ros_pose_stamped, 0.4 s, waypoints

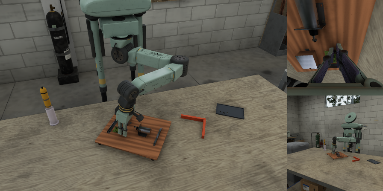R 662 -105 46, -8 -13 -99, 77 -63 3, 6. Base. Camera 1392 -207 779, -78 22 -58, 28 96 -1
pose: {position: {x: 0.6620, y: -0.1048, z: 0.0459}, orientation: {x: 0.901, y: 0.426, z: -0.063, w: 0.044}}
gripper: {position: 0.0059}
base: {forward: 0.0000, left: 0.0000, turn_left: 0.000}

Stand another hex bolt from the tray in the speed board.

pose: {position: {x: 0.6616, y: -0.1053, z: 0.0433}, orientation: {x: 0.901, y: 0.426, z: -0.063, w: 0.044}}
gripper: {position: 0.0005}
